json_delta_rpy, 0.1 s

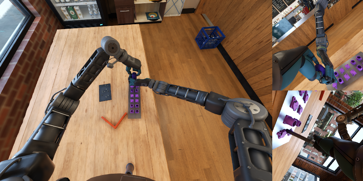R 598 70 138, 81 57 -10, -57 82 7, 0, tips 64 96 79, 23 69 99, 4 60 95, -12 67 100. L 550 59 212, 0 0 -100, -8 100 0, 14, tips 14 -26 124, 16 -65 125, 7 -45 63, -11 -43 56. Base. Head 7 66. Camera 219 7 702, 41 5 -91, 12 -99 0

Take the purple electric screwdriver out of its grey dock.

{"right": {"index": {"index_x": 0.0, "index_y": -2.0, "index_z": -1.7}, "ring": {"ring_x": -0.5, "ring_y": -2.7, "ring_z": -2.2}}, "left": {"grip": 0.00, "thumb": {"thumb_x": 1.2, "thumb_y": 0.5, "thumb_z": 0.8}}}
